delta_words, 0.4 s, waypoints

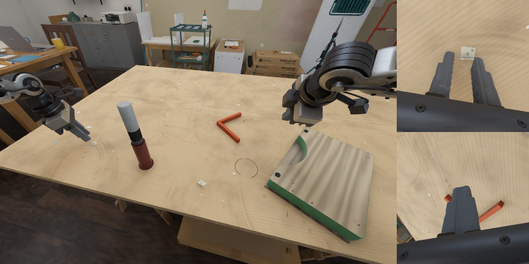R 262 267 367, 10 85 52, -21 53 -82, 0. L -404 375 400, 21 97 15, 53 1 -85, 23. Base. Head 4 42. Camera 419, 0 67 74, 100 0 0

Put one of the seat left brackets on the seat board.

R right 0 L down 2 away 2 tipaway 2 cw 31 tipleft 8 close 4 B500500500 E499500
